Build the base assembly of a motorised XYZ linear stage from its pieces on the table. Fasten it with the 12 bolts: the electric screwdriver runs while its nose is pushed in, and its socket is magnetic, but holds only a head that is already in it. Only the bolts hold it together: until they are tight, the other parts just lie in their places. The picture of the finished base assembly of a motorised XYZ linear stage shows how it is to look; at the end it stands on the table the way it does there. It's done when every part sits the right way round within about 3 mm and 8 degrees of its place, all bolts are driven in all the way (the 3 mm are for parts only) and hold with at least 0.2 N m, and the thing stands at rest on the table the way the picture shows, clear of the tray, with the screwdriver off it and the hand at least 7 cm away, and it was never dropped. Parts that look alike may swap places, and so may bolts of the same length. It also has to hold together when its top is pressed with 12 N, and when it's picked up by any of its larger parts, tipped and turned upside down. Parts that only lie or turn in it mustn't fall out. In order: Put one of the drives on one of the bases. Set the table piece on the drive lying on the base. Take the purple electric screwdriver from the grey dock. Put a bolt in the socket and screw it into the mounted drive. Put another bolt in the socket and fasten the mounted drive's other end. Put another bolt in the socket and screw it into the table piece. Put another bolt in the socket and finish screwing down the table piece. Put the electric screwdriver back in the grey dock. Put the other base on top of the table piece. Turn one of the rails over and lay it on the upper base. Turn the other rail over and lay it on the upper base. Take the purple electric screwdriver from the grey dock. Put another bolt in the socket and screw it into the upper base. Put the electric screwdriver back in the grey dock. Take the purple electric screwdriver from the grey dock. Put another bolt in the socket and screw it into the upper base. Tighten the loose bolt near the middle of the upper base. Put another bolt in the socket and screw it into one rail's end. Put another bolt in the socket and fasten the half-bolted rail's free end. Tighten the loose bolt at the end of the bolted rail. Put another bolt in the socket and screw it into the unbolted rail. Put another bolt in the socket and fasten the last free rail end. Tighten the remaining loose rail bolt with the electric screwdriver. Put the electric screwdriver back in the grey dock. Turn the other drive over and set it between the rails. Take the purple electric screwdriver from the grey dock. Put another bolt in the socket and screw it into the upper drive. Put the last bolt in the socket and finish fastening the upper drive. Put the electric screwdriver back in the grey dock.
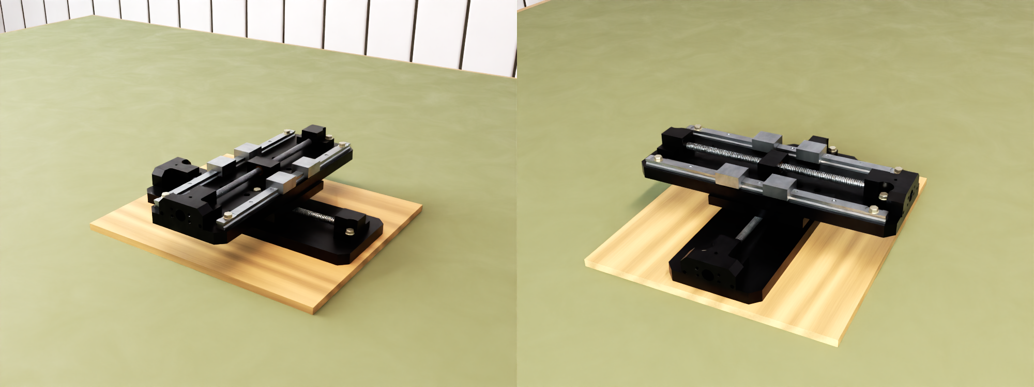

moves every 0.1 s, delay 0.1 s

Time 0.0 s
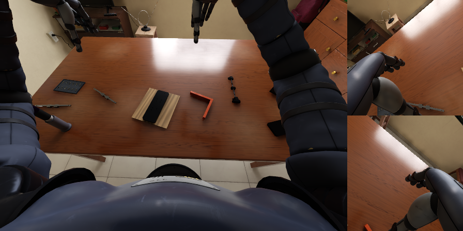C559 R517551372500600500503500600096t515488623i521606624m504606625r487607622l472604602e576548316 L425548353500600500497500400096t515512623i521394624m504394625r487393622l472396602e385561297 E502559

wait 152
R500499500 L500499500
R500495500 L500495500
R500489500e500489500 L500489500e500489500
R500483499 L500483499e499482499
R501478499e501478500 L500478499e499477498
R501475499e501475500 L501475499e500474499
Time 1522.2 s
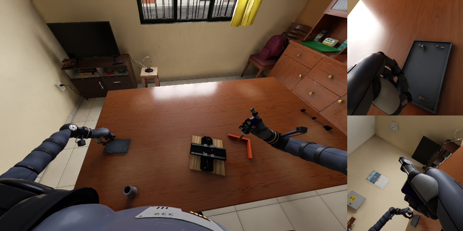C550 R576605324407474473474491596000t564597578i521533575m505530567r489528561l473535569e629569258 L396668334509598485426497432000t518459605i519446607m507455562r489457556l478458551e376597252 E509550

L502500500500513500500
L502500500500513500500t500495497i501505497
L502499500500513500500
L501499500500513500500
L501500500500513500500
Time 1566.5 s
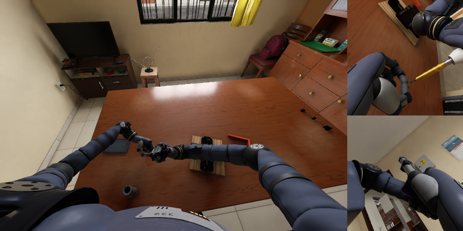C550 R480611283456469416444436553000t565597578i521533575m505529567r489528561l473535569e575603288 L464654306532528409415466460000t518459606i520449607m506455564r490458557l479459552e395612272 E509550

L501498500i501505497m500500499r500500499l500499499
Lt501494497
Lm500500498r500499498
Ll500500499
hold
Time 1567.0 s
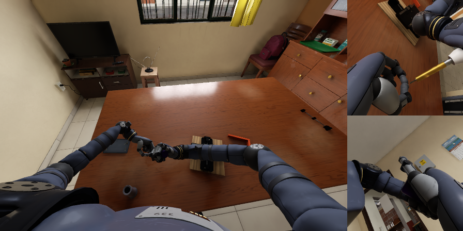C550 R480612283456469416444436553000t565597578i521533575m505529567r489528561l473535569e574603288 L464653306532528409415466460000t517459606i520449607m506455563r490457556l478458551e395611272 E509550

hold
hold
hold
hold
hold
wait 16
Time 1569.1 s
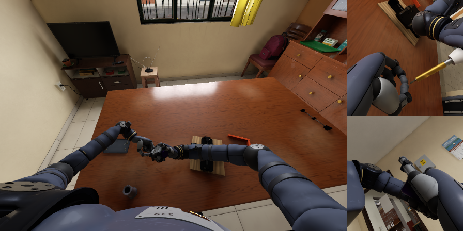C550 R480612283456469416444436553000t565597578i521533575m505529567r489528561l473535569e575603288 L464653306532528409415466460000t517459606i520449607m506455563r490457556l478458551e395611272 E509550

hold
hold
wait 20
R501499499
R510489498500501499500 L505495503502498500500
R523477496499503498500 L512489508504495499500t501495497i500504498
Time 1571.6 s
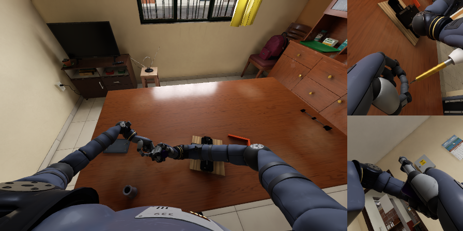C550 R480611283456469416444436553000t565597578i521533575m505529567r489528561l473535569e575603288 L464653306532528409415466460000t517459606i520449607m506455563r490457556l478458551e395611272 E509550

R537479501497507495500 L526485508506492499500t501494497
R547491507495511493500 L541484504507490499500
R550499512494513492500 L549485501508490498500t501496497i500503498m500500502r500501501l500501501
R549500513493513491500 L549486499508490498500t501499499i500500499m500500504r500502504l501501504
R548500513493512491500e545477473 L548489498507489499500t500504500i499494500m500500507r500501506l501502507
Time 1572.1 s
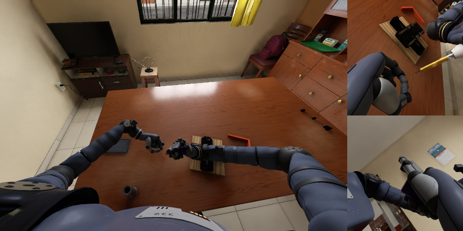C550 R499605286441469426447446565000t565597578i521533575m505529567r489528561l473535569e599594281 L481647310544537418421473445000t517459606i519449607m506455563r490457556l478458551e396614270 E509550

R548501512493512492500 L548492498508489500500t500502501i499496501m500501509r500502508l500501504
R548502512492513493500 L549495499508489500500t500506500i499493501
R548502513492513493500 L550497500508489500500t500503500i499497500m500501504l500500502
R547502513491513493500 L551500500508489500500t500504500i499496500m500500502r500500502
R547502513491513494500e524477470 L551502500509489500500i500498500
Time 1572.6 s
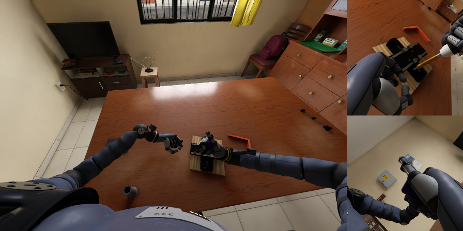C550 R524606294420470447458465584000t565597578i521533575m505529567r489528561l473535569e621583264 L508643310559547434433482428000t517464606i518442608m506457573r490460565l478460557e405620269 E509550

R547501512491513494500 L551505500509489501500l500500501
R546499513491513495500 L551508500508489501500
R542502512491512495500 L550510499508489502500
R538505511491511496500 L549512497508489503500l501501501
R524509506494507497500m500502494 L544514498507490502500e539510490
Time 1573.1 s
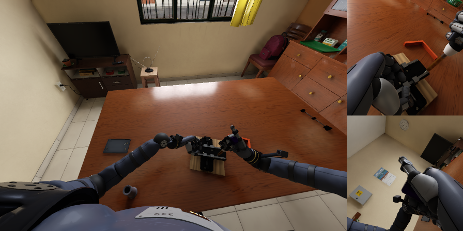C550 R548607302408472473477484596000t565597578i521533575m505529567r489528561l473535569e632572248 L535647311569556454448494415003t517466606i518440608m506457574r490460566l478460559e424628266 E509550

R509511502 L538515500506492502500
R499509501 L524515501504495502500
L510514500
L501510499
L499504499
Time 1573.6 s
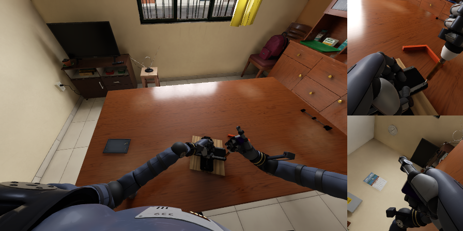C550 R554611304406473481483490598000t565597578i521533575m505529566r489528561l473535569e632572246 L552654311572561467459500409003t517466606i518440608m506457574r490460566l479461560e440632261 E509550

hold
hold
hold
hold
hold
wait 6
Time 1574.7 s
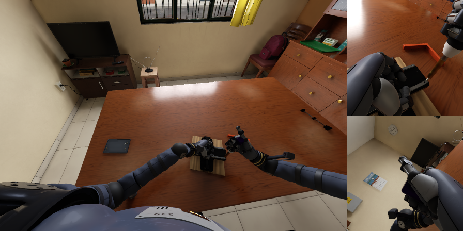C550 R554611304406473481483490598000t565597578i521533575m505529566r489528561l473535569e632572246 L552655311572562467459500409003t517466606i518440608m506457574r490460566l479461560e440632261 E509550

hold
hold
hold
hold
hold
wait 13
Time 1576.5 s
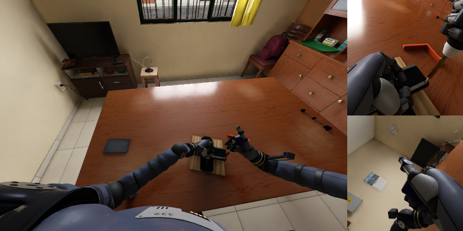C550 R554611304406473481483490598000t565597578i521533575m505529566r489528561l473535569e632572246 L552655311572562467459500409003t517466606i518440608m506457574r490460566l479461560e440632261 E509550

hold
hold
hold
hold
hold
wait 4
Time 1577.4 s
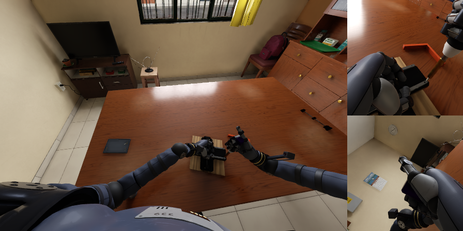C550 R554611304406473481483490598000t565597578i521533575m505529566r489528561l473535569e632572246 L552655311572562467459500409003t517466606i518440608m506457574r490460566l479461560e440632261 E509550

hold
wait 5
R500501500
R500505501
R500506501
R500503501
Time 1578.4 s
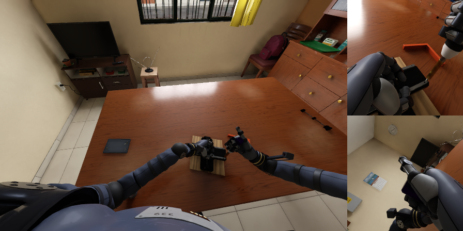C550 R554613305406473481483490598000t565597578i521533575m505529566r489528561l473535569e632572247 L552655311572562467459500409003t517466606i518440608m506457574r490460566l479461560e440632261 E509550

hold
hold
hold
hold
hold
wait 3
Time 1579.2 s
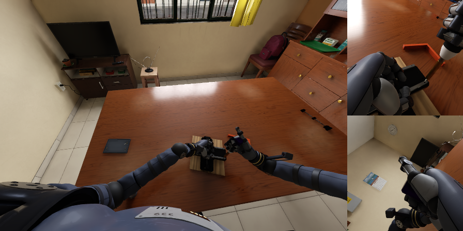C550 R554613305406473481483490598000t565597578i521533575m505529566r489528561l473535569e632573247 L552655311572562467459500409003t517466606i518440608m506457574r490460566l479461560e440632261 E509550

hold
hold
hold
hold
hold
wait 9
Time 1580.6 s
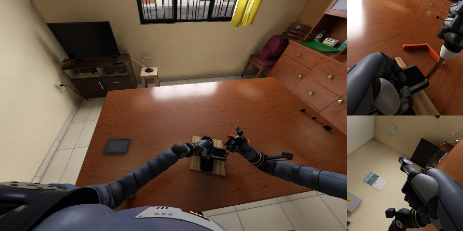C550 R554613305406473481483490598000t565597578i521533575m505529566r489528561l473535569e632573247 L552655311572562467459500409003t517466606i518440608m506457574r490460566l479461560e440632261 E509550

hold
hold
hold
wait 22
R500501499
hold
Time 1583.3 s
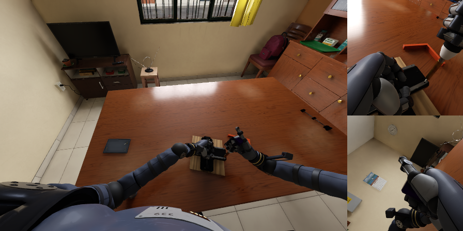C550 R554613305406473481483490598000t565597578i521533575m505529566r489528561l473535569e632573247 L552655311572562467459500409003t517466606i518440608m506457574r490460566l479461560e440632261 E509550

R500501499
R500501500
R500502500
hold
R500500500
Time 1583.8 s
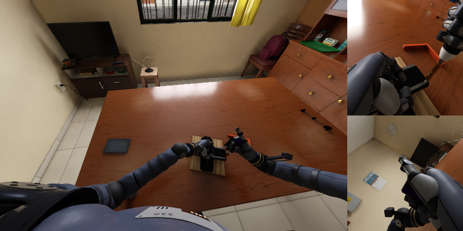C550 R555614305406473481483490598000t565597578i521533575m505529566r489528561l473535569e631573247 L552655311572562467459500409003t517466606i518440608m506457574r490460566l479461560e440632261 E509550

R501500500
hold
R501500500
hold
R499500499
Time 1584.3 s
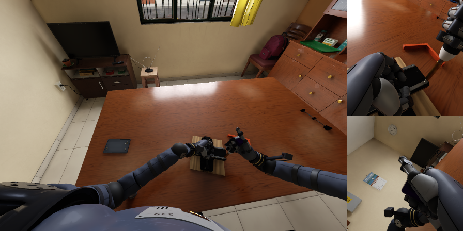C550 R555614305406473481483490598000t565597578i521533575m505529566r489528561l473535569e631574247 L552655311572562467459500409003t517466606i518440608m506457574r490460566l479461560e440632261 E509550

hold
R498499499
hold
R499499500
hold
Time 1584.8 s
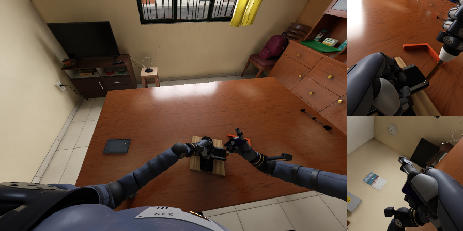C550 R555614305406473481483490598000t565597578i521533575m505529566r489528561l473535569e631574247 L552655311572562467459500409003t517466606i518440608m506457574r490460566l479461560e440632261 E509550

R500500500
hold
R500501499
hold
R500500500
hold
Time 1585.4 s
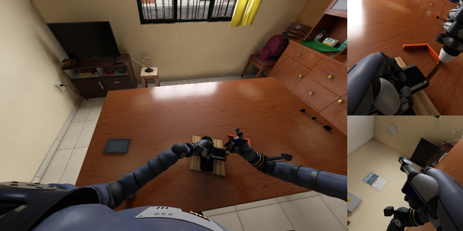C550 R555615305406473481483490598000t565597578i521533575m505529566r489528561l473535569e631574247 L552655311572562467459500409003t517466606i518440608m506457574r490460566l479461560e440632261 E509550

R500499500
hold
hold
hold
R500500499
R500501499
